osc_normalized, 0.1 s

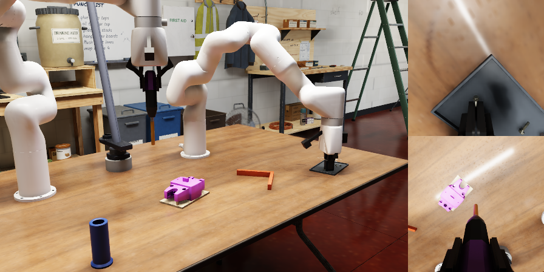R 360 -63 362, 0 -1 -100, -53 -85 1, 32. L 559 564 28, 0 0 -100, -84 54 0, 2. Camera 1303 -649 472, -75 62 -24, 64 77 -2

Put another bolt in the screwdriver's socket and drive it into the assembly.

[0.000, 0.003, -0.001, 0.000, 0.000, 0.042, 1.00, -0.002, -0.005, 0.046, -0.007, 0.005, 0.001, 1.00]
